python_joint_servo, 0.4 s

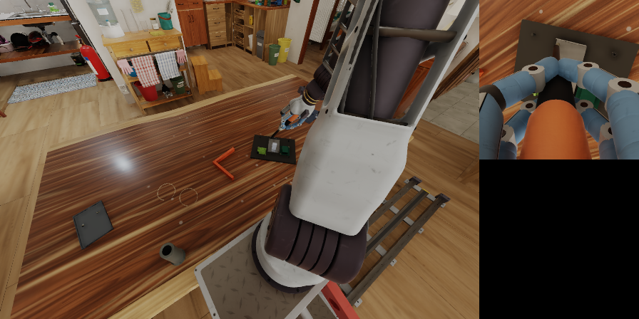R joints 55 25 121 45 32 29, 650 -351 912, 39 9 -92, -47 -83 -29, 0, tips 20 -6 145, 18 5 146, -18 4 145, -18 -9 146. Torso joints 388. Base. Head -34 50. Camera 284 147 1355, 53 -36 -77, -56 -83 0
arm.servo_j([0.962, 0.443, 2.116, 0.785, 0.561, 0.504])
arm.gripper.move(0.000)
arm.move_thumb(0.020, -0.006, 0.145)
arm.move_index(0.018, 0.005, 0.146)
arm.move_middle(-0.018, 0.004, 0.145)
arm.move_ring(-0.018, -0.009, 0.146)
torso.move(0.388)
base.move(0.000, 0.000, 0.000)
head.move(-0.595, 0.873)

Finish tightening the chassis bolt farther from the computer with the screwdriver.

arm.servo_j([0.849, 0.487, 1.925, 0.348, 0.724, 0.867])
arm.move_thumb(0.018, 0.003, 0.141)
arm.move_index(0.018, -0.011, 0.137)
arm.move_middle(-0.018, -0.010, 0.138)
arm.move_ring(-0.018, 0.006, 0.138)
